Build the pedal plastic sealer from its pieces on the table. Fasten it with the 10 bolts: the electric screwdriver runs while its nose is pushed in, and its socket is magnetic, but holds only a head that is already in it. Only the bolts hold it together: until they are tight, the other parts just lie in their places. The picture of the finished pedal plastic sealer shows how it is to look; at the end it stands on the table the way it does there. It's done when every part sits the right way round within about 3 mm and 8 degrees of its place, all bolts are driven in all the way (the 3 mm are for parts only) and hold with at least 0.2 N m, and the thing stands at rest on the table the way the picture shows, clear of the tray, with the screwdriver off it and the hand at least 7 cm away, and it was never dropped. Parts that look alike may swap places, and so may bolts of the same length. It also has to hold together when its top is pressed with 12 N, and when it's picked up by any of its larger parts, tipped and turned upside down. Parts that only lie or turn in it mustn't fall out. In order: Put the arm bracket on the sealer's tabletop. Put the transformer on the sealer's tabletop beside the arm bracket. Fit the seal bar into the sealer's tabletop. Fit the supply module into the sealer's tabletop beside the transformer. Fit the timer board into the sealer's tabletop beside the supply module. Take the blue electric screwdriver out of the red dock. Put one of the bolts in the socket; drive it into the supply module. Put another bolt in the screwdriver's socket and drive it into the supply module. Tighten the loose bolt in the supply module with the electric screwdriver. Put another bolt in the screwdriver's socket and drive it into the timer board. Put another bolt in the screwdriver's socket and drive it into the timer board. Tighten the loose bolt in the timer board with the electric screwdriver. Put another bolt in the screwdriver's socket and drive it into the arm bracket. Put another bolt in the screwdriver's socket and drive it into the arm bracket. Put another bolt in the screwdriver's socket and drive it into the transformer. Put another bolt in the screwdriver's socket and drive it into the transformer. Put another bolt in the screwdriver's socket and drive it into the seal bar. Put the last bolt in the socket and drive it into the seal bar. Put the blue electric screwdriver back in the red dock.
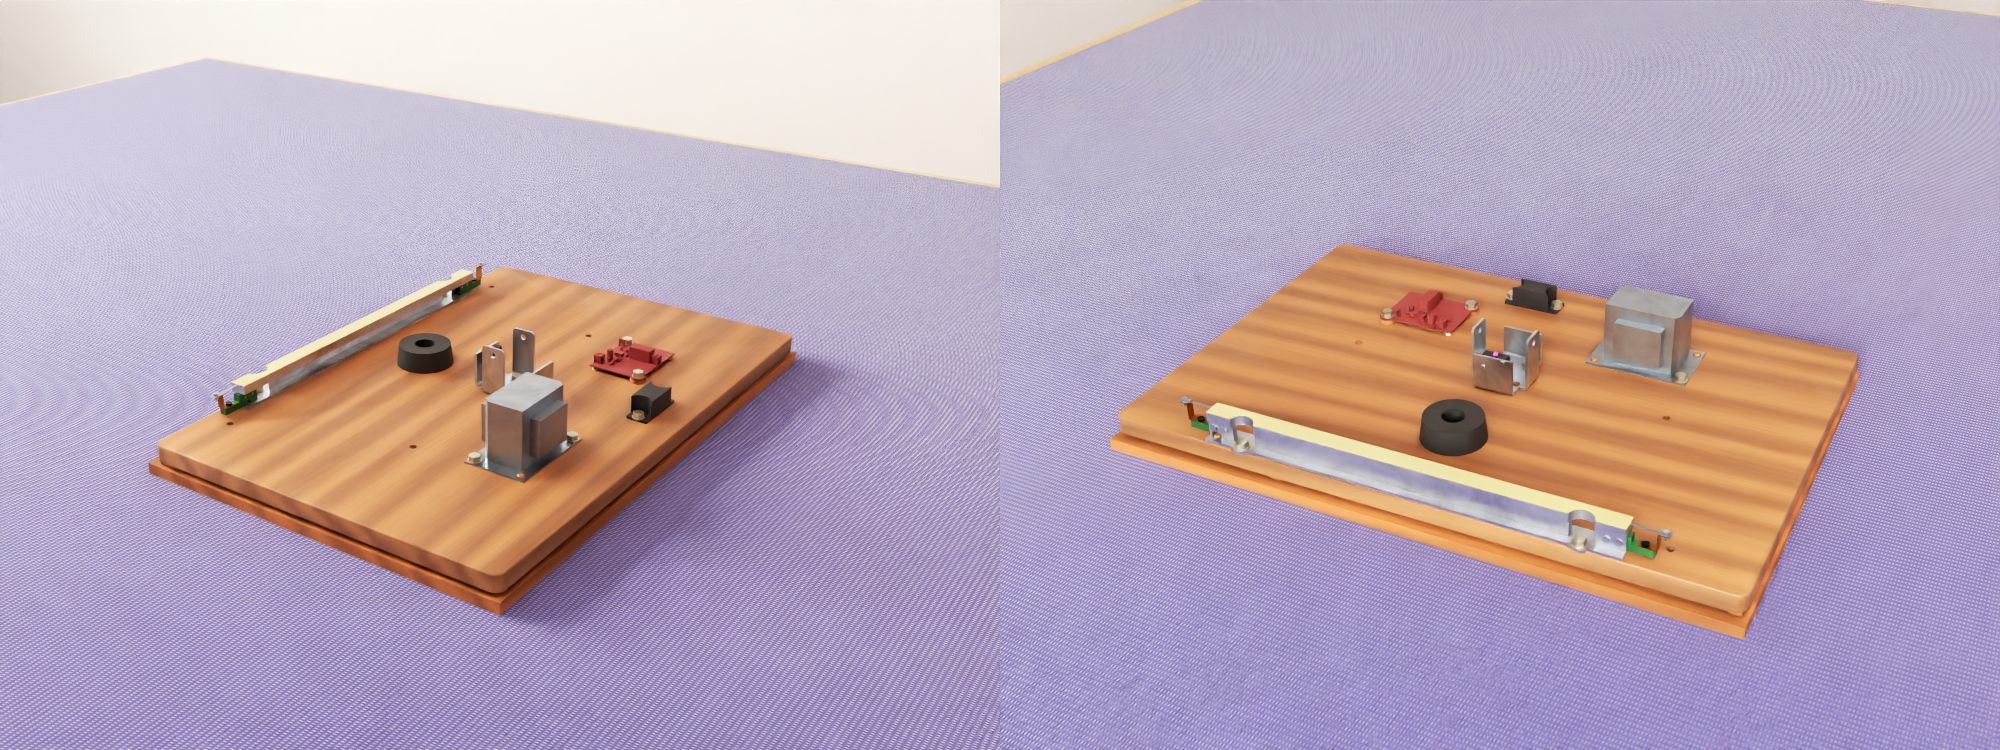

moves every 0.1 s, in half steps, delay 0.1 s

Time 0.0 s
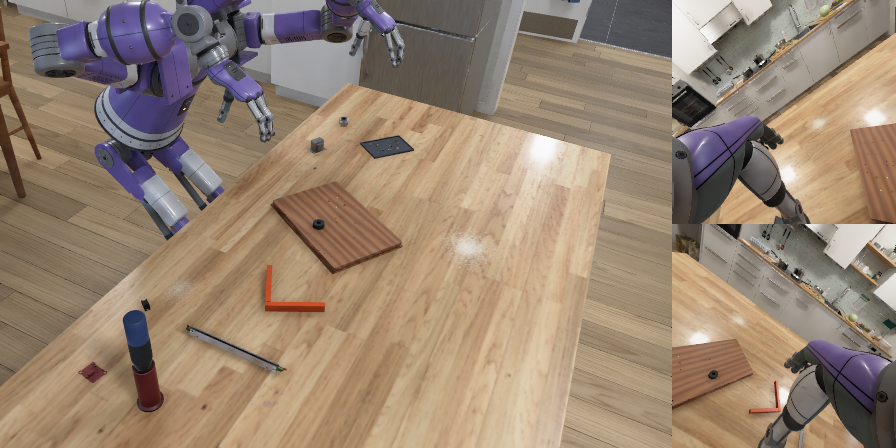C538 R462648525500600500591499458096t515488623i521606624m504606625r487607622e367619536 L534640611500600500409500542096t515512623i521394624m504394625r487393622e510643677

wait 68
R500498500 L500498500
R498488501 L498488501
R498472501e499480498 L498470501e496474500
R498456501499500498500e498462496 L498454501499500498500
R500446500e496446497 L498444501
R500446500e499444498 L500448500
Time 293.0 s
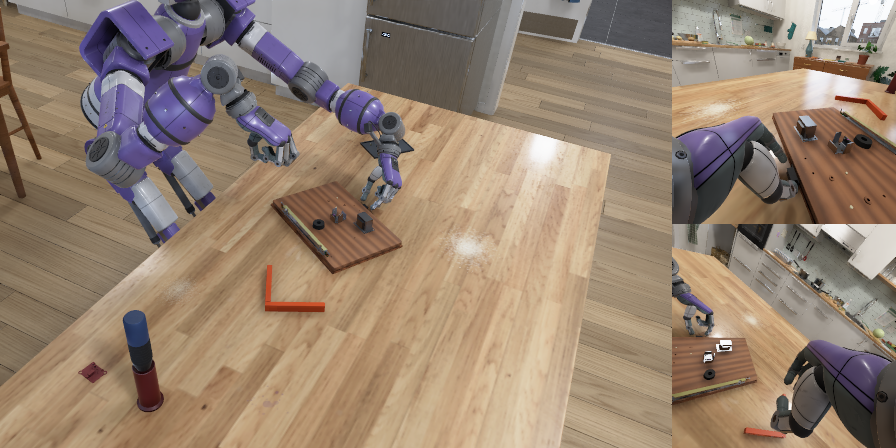C538 R477667517500600500597500475009t517529607i518565608m507543575r490540566e397665511 L538731577449580469447500585017t515475624i515431625m506457574r490460566e492681654

L495512496
hold
L500502500
hold
hold
L500502500
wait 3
Lt500495500i500504500
Lt500494500
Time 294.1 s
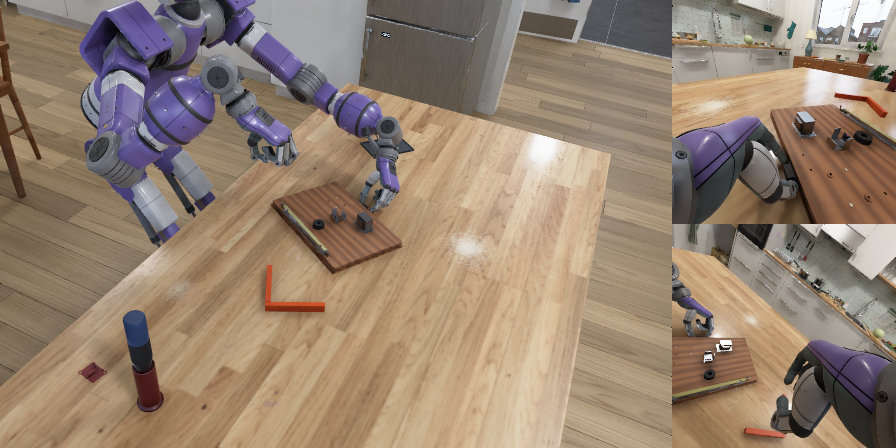C538 R477667517500600500597500475009t517529607i518565608m507543575r490540566e397665511 L538732577449580469447500585017t515476624i515431625m506457574r490460566e491682653

Li500504500
Lt499494500i500504500
Li500504500
Lt499494499i500504500
Lt499492499i500505500
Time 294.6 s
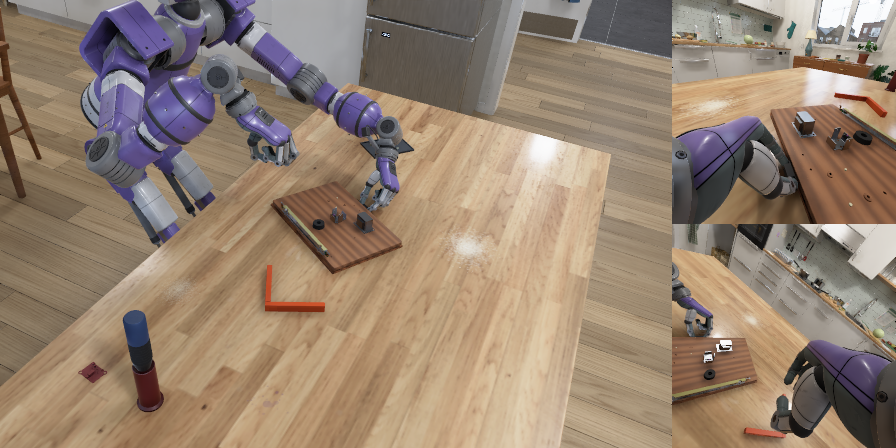C538 R477667517500600500597500475009t517529607i518565608m507543575r490540566e397665511 L538732577449580469447500585010t516471625i515437625m506457574r490460566e491682654

Li500505500
Lt499495499i500503499
Lt500492497i501506497m500500498r500500498
Lt500488496i502510496m500500497r500500497
hold
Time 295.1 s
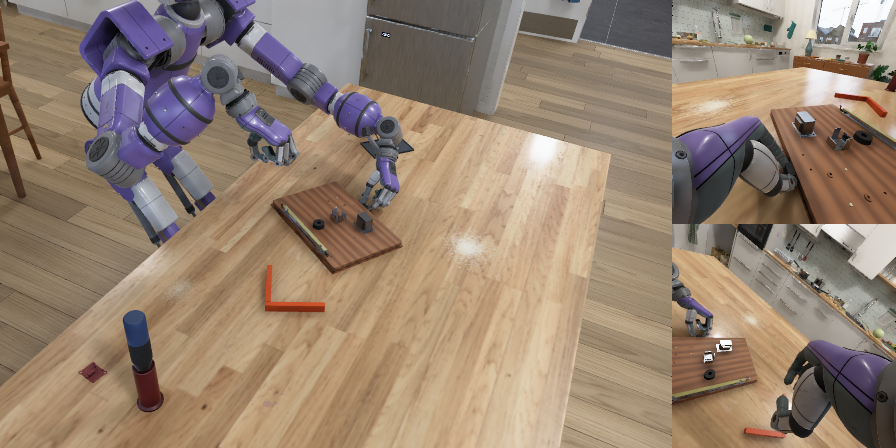C538 R477667517500600500597500475009t517529607i518565608m507543575r490540566e397665511 L538732577449580469447500585005t516468624i516439625m506456574r490459565e491682654

Lm500500497r500500497
Lm500500497r500500497
Lm500500497
L500500500i501511497m500500497r500500497
L500498500m500500497
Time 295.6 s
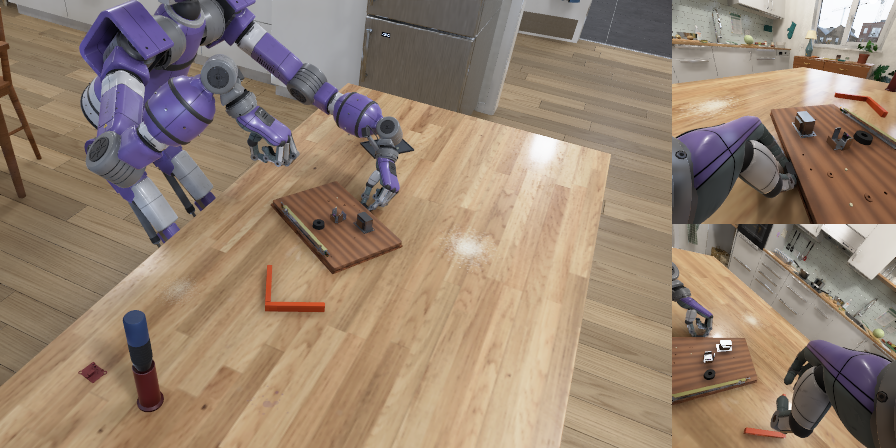C538 R477667517500600500597500475009t517529607i518565608m507543575r490540566e397665511 L538732577449580469447500585004t516467624i516439625m507456569r490459561e491682654

L503494501m500500497r500499497
L505488502t501490497m500500497r500499497
L506480504m500500497
L505476506t502490497r500499498
L506474508m500499498
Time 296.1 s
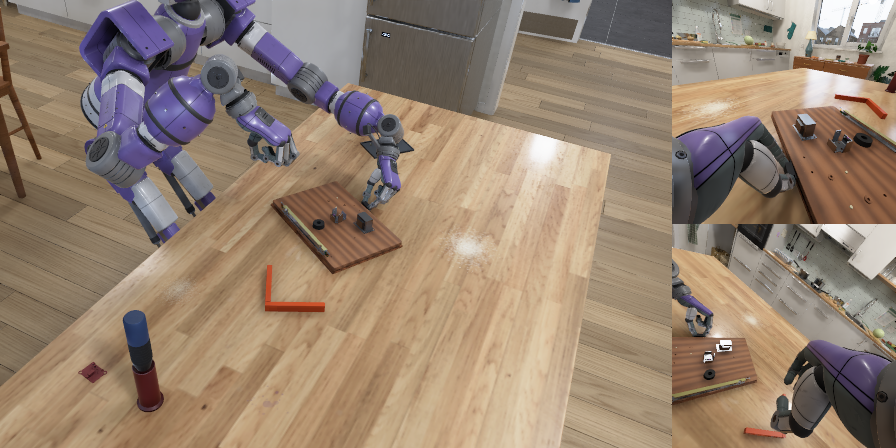C538 R477667517500600500597500475009t517529607i518565608m507543575r490540566e397665511 L539729577449580469447500585003t515466624i515440625m507456564r490458557e492681655

L508474507501500497500r500499499
L507476510506500490500r500499500
L503482514512500480500
L498490521519500470500
L493494526523500466500e500512556
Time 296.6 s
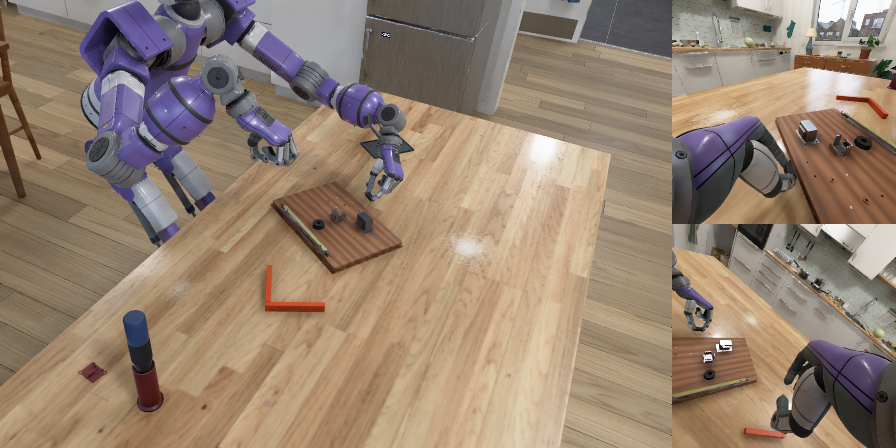C538 R477667517500600500597500475009t517529607i518565608m507543575r490540566e397665511 L541724580458587473447500585004t515466624i515440625m507455563r490457556e492683662

L492496529524502463500
L494498528525502460500
L493500526523500461500
L493498526525500460500
L493498526526500462500
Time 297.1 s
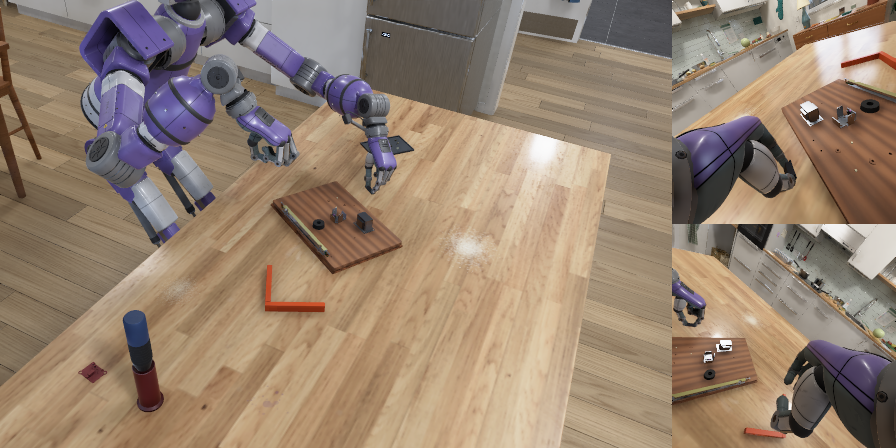C538 R477667517500600500597500475009t517529607i518565608m507543575r490540566e397665511 L540724588490599494447500585004t516466624i515440625m507455563r490457556e492684674

L493500526526500462500
L493502526525500460500t502490497
L493504526525502460500
L495504525525502460500
L496504527525500460500
